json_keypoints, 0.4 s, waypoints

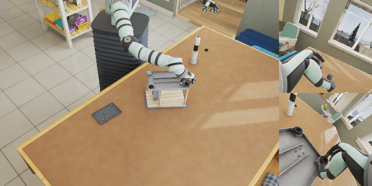R 538 -544 929, 0 2 -100, 88 47 1, 13, tips 14 20 91, 14 55 92, 5 36 58. L 600 39 1078, 0 -94 -34, -100 0 0, 29, tips 13 -11 91, 13 -67 91, 5 -37 62. Base. Camera 521 -1576 1892, -17 67 -72, 97 25 1
{"right": {"points": [538.3, -546.0, 1048.9, 523.3, -551.4, 928.8, 552.4, -536.1, 929.0], "thumb": [13.7, 20.4, 90.6], "index": [14.4, 55.1, 91.6], "middle": [5.1, 36.4, 57.8]}, "left": {"points": [599.7, 151.8, 1119.1, 575.2, 38.9, 1078.5, 623.8, 38.9, 1078.4], "thumb": [12.8, -10.8, 90.8], "index": [13.3, -67.4, 91.4], "middle": [5.3, -36.5, 62.2]}, "base": [0.0, 0.0, 0.000]}

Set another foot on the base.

{"right": {"points": [539.0, -546.0, 1039.1, 525.1, -551.0, 919.1, 552.1, -536.8, 919.2], "thumb": [13.6, 21.4, 90.0], "index": [14.4, 53.0, 90.7], "middle": [5.1, 36.4, 58.4]}, "left": {"points": [599.4, 151.8, 1119.2, 575.1, 38.9, 1078.7, 623.4, 38.9, 1078.6], "thumb": [12.7, -11.1, 90.6], "index": [13.3, -67.5, 91.4], "middle": [5.3, -36.5, 62.3]}}
